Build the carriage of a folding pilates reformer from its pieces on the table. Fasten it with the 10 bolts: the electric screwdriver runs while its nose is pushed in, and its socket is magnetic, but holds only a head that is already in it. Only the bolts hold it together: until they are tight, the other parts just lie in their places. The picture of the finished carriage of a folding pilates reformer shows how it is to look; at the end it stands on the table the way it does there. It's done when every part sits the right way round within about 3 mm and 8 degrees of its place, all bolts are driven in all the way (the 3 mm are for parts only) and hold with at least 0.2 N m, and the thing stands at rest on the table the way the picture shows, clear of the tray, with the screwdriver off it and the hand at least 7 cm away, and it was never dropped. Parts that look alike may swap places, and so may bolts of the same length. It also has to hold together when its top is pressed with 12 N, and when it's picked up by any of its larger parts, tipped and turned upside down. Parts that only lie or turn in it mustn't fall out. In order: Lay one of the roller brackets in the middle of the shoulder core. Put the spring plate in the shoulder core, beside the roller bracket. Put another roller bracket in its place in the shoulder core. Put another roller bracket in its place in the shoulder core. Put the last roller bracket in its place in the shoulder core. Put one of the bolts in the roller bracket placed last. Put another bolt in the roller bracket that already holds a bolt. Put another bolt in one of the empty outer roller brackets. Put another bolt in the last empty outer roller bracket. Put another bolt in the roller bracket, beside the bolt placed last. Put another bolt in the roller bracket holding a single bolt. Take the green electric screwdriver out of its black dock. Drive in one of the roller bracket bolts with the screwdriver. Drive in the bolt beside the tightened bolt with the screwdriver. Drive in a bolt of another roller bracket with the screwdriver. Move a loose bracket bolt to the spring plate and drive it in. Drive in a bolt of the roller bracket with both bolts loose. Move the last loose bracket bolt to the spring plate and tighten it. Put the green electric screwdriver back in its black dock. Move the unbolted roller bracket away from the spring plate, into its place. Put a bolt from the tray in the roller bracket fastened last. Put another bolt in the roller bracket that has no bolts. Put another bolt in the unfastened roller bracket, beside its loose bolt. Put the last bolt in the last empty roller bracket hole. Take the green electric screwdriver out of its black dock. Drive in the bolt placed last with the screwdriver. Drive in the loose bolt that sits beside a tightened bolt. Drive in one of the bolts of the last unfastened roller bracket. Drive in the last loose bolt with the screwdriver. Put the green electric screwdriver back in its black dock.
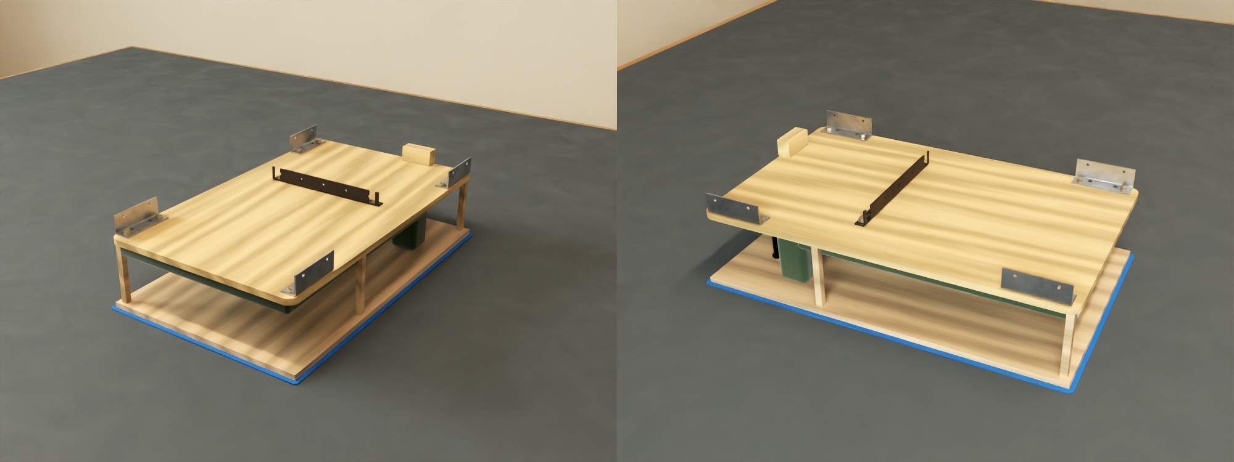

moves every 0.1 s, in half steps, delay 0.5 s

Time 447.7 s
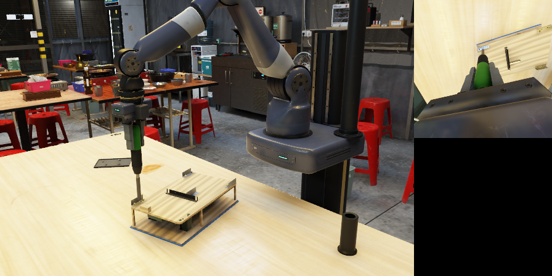C517 R447582503499600499555501583031e512477533

R497500500
R499498501
R500498503
hold
R501498501
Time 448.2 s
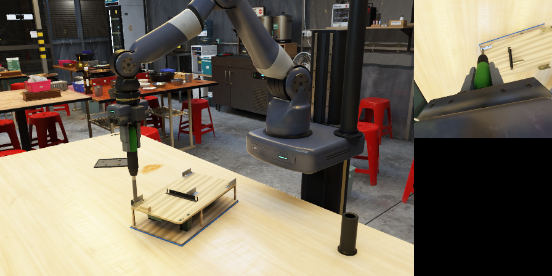C517 R445583500499600500555501583031e510480532

hold
hold
hold
hold
hold
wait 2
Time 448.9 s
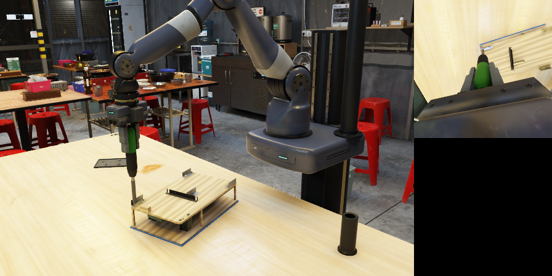C517 R444583500499600499555501583031e509480531

hold
hold
hold
hold
hold
hold
R500496503
hold
hold
hold
hold
hold
hold
hold
R503496503
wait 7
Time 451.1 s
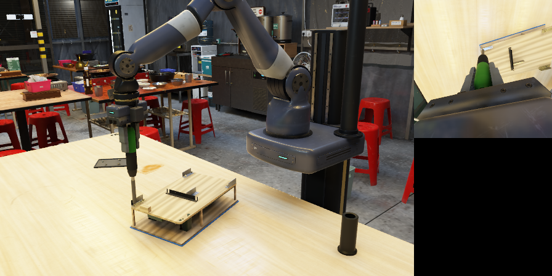C517 R444583501499600499555501583031e509480532

hold
R501498501
hold
R500498503
hold
R501498501
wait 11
R501498501
R503502503
R501504504
hold
R501502501
hold
hold
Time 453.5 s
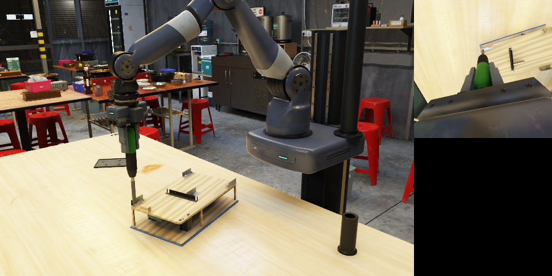C517 R444584501499600499555501583031e509480532

R501502501
hold
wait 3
R501502501500492500500
R501502501500470500500
R501502501500452500500
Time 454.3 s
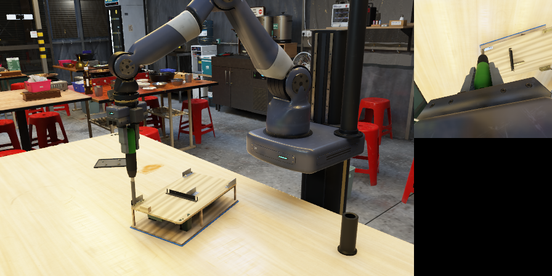C517 R444584501499600499555501583031e509480532

R503502500500444500500
R503502500500462500500
R501498501500514500500
R501498501499560501500
R501496501499576501500
R500498500500578500500
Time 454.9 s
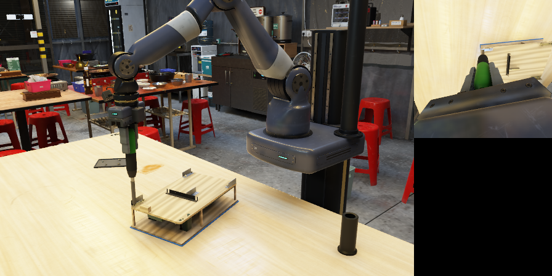C517 R444584501499600500527501596031e509480531

R499498501500578500500
R500498503500556500500
R503498503499500501500
R503498503499458501500
R501496501500442500500
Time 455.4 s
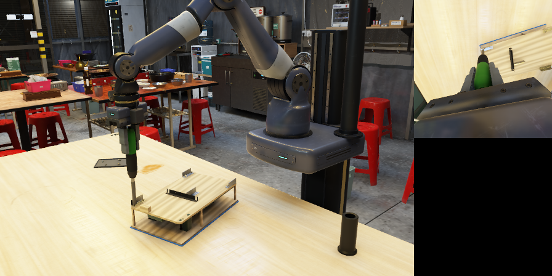C517 R444584501499600500567501574031e509480531

R501496501500450500500
R501496501500474500500
hold
R501498501
hold
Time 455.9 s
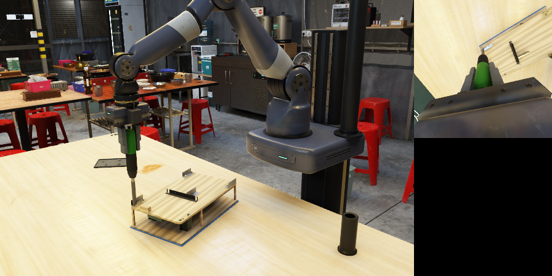C517 R444584501499600499565501576031e509480532

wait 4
R501502501
R501506501
R501510501
hold
R503506503
R503508503
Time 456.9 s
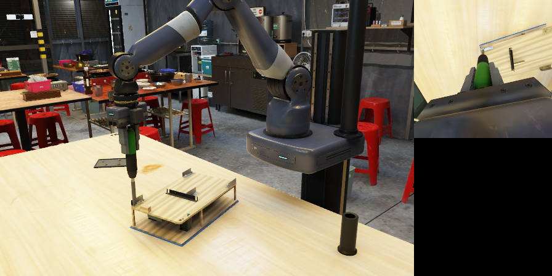C517 R444584501499600499556501583031e509480532

hold
R500508503
hold
R500508500
hold
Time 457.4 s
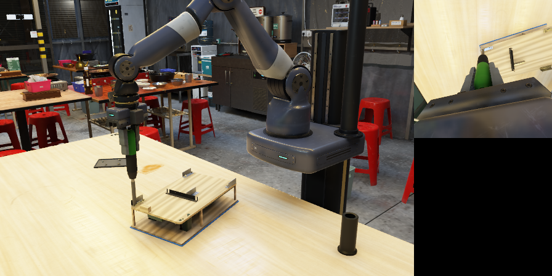C517 R444585501499600499556501583031e509481531

R503508500
hold
hold
R503508503
R501508504
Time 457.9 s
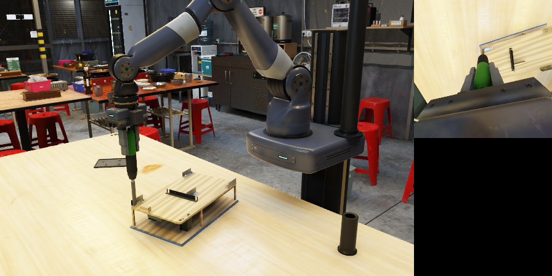C517 R444586501499600499556501583031e508481531

hold
R499508501
hold
R501508499
R503508500
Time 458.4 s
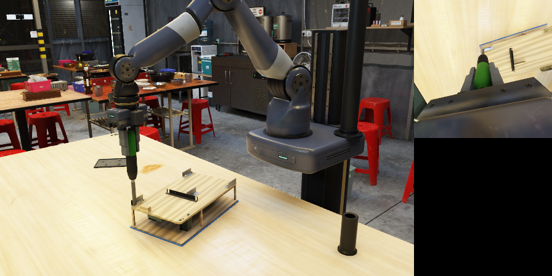C517 R444586501499600499556501583031e508481531

R503508500
hold
R501508501
hold
hold
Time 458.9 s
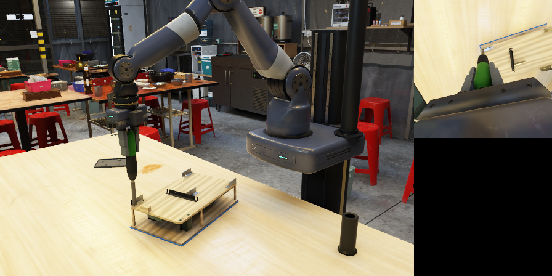C517 R444586501499600500556501583031e508481531

R501508501
hold
hold
R501508501
hold
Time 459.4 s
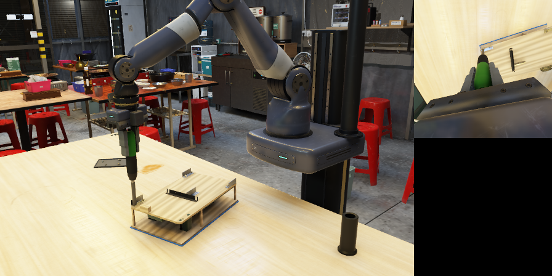C517 R444586501499600499556501583031e508481531

hold
R501508501
hold
R501510501
hold
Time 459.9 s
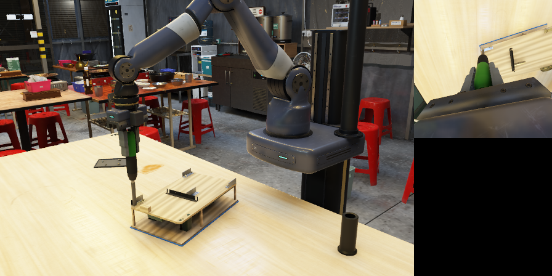C517 R444586501499600499556501583031e508481531

R501508501
hold
hold
hold
hold
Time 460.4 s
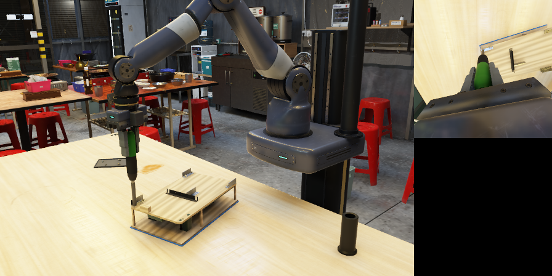C517 R444586501499600499555501583031e508481531

hold
hold
hold
hold
hold
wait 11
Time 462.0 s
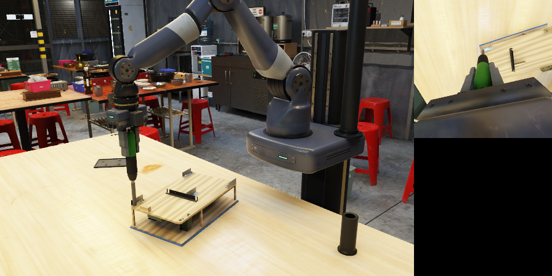C517 R444586501499600499556501583031e508481531

hold
hold
hold
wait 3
R503506503
R503502503
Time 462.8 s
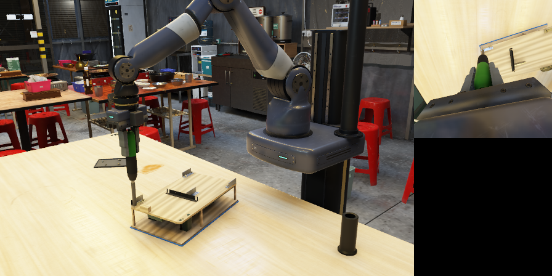C517 R444586501499600499556501583031e508481531

R503494500
R503484500
R504468501
R507450507
R511448514
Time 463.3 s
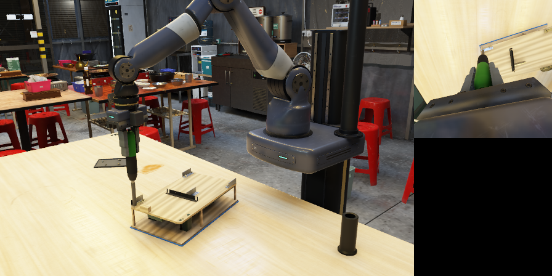C517 R444586501499600499556501583031e508481531

R519458529
R529472547
R543486564
R551496576
R557504581500498500500
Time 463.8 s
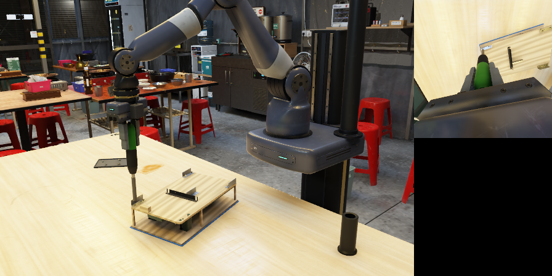C517 R445580501499600499556501583031e511478533

R558508583
R560508582
R560506579
R558504577
R557504576
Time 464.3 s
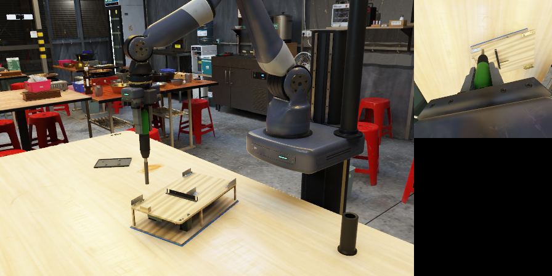C517 R455574517499600499556502583031e523468543

R554506573
R547510566
R537512556
R525514540
R514514523501500501500
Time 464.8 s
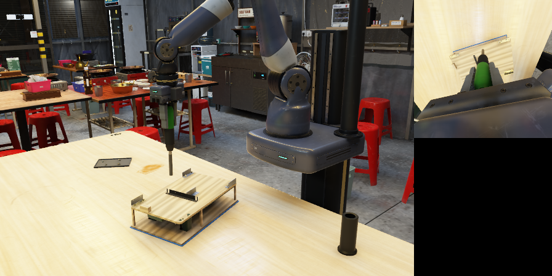C517 R470577537499600499555502583031e532462551

R506510509
R500504503
R499502501
hold
R500500500
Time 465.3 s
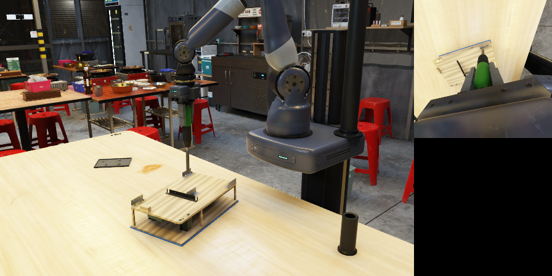C517 R481580553499600499555501583031e539460557

hold
hold
hold
hold
hold
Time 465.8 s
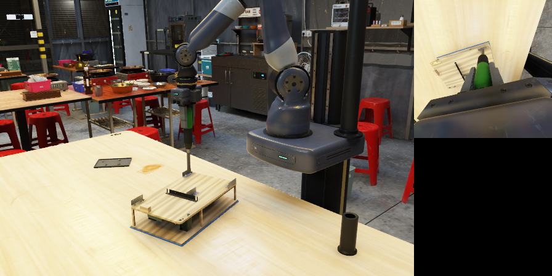C517 R482582555498600500555501583031e538460557

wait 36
R503500497
R504504493
R506508489
R509510489
R507510493
R501508499
R500506500
hold
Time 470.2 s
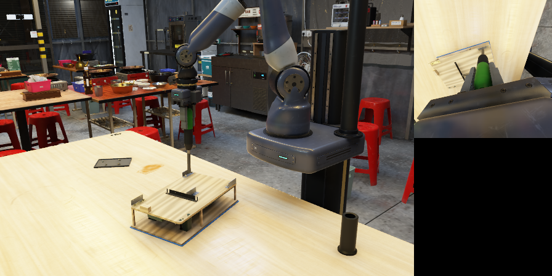C517 R482583554498600500555501583031e538460557

hold
R500502500
hold
hold
hold
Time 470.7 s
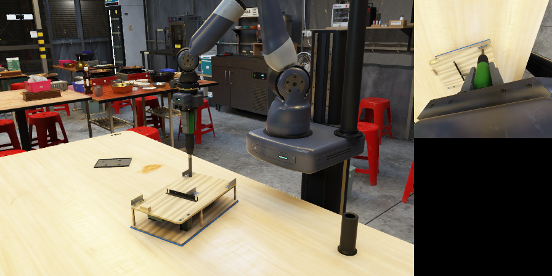C517 R483586552498600500555501583031e536461556

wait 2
R501500501
R503494500
R501488499
R504486493504500504500
R507488487508500509500
R512494483510500513500
R512498480512498516500
R514502478515498516500
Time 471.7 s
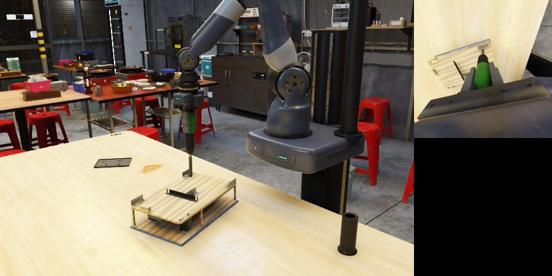C517 R483585552498600500555501583031e537460556

R514502478514500514500
R509500483508500511500
R503500492504500507500
R501502499
R499502501501500501500
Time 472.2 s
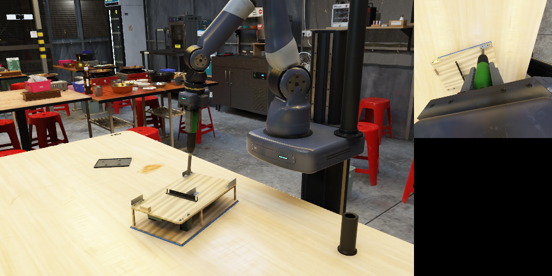C517 R486584548487599509555499584031e542459553

hold
hold
hold
hold
hold
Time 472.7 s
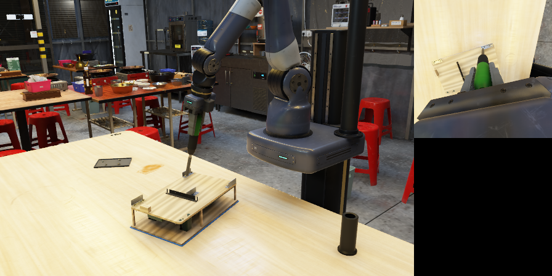C517 R487585544480597515555498584031e544459551

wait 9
R500496503
R500496506
R500496506
hold
hold
hold
hold
hold
hold
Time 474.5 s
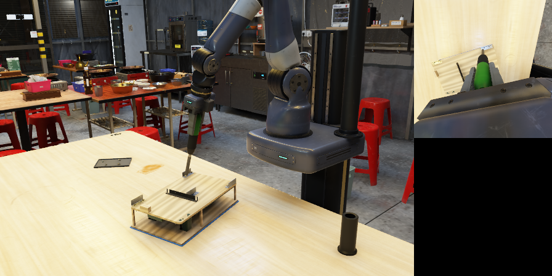C517 R487585545480597515555498584031e544458551

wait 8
R499498501
R497500500
R497500500
hold
hold
hold
hold
hold
hold
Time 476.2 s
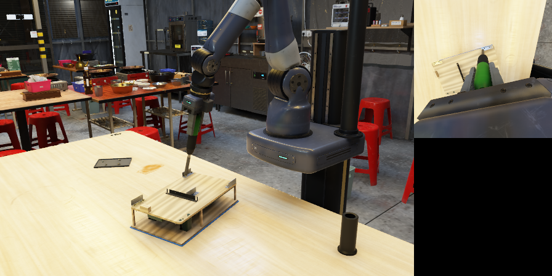C517 R487585545480597515555498584031e544459551

hold
hold
hold
hold
hold
hold
hold
hold
R501498501
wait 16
R501500501
R503504500
R503506500
R500500500
R501498501
hold
hold
hold
hold
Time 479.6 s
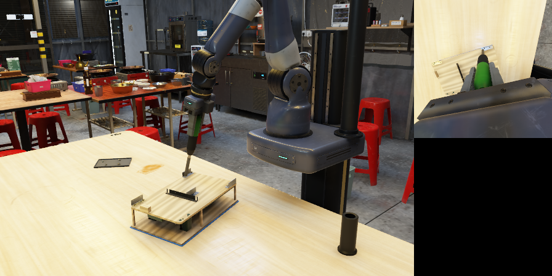C517 R487585545479597516555498584031e544459551

hold
hold
hold
R499498501
R499500501
R499500501
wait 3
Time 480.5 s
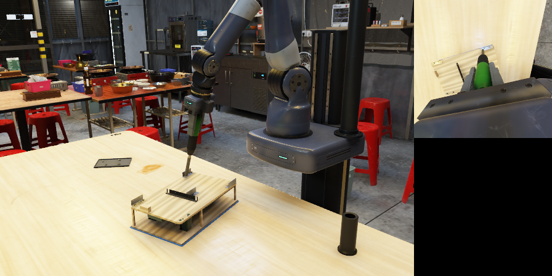C517 R487585545480597515555498584031e544459551

hold
hold
hold
hold
R501500501503488497500
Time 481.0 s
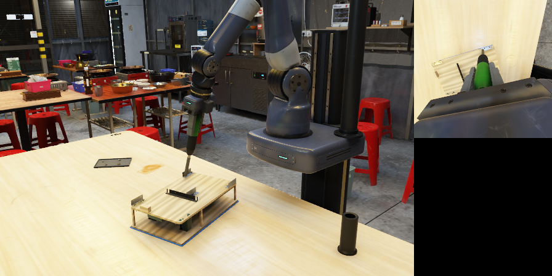C517 R487585545479597515555499584031e543459551

R501500501507466493500
R500500503510452490500
R500500503510446490500
R501500501506474494500
R501500499496528504500
R499498499489564508500
R500498500486574511500
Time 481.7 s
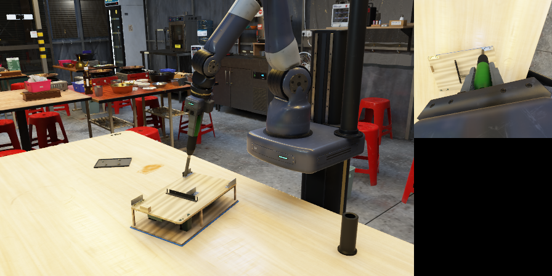C517 R487585545479597515535493594031e543459551

R501498501486574511500
R501498501486576511500
R501500501491546508500
R501500501503492500500
R501500501509454492500
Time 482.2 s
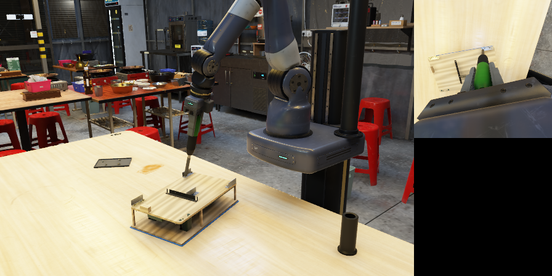C517 R486585545480597515551497586031e543459551

R499500501511444489500
R500500500509456492500
R501500501504478496500
R501500501
hold
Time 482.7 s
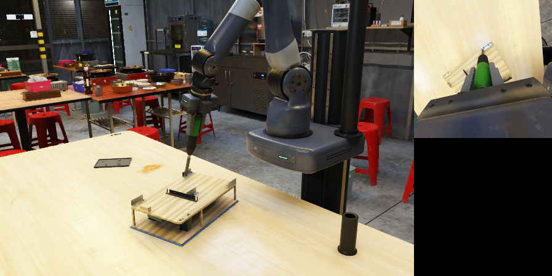C517 R487585545479597515570504571031e543459551

hold
hold
hold
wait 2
R499498504500500497500
R496498507497500494500
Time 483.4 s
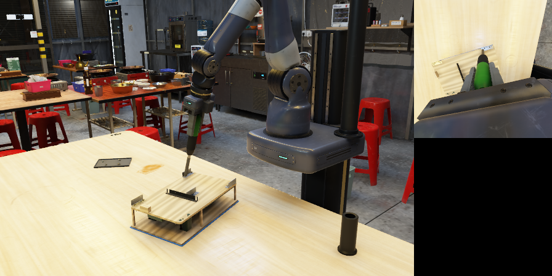C517 R487585545479597515555499584031e543459551

R491496508494500491500
R489496511493500490500
R486496514492502489500
R486496514490502487500
R483498514490500487500
R484498512492500489500
R486498511490500490500
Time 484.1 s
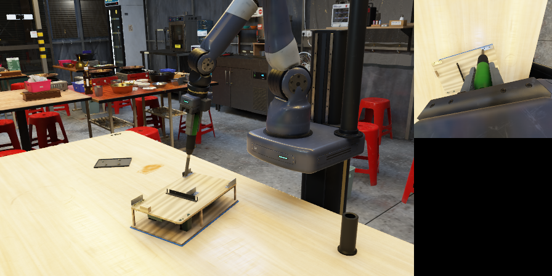C517 R485585547485598511554499584031e542459552

R487498510492500491500
R491500506494500494500
R496500504497500497500
hold
hold
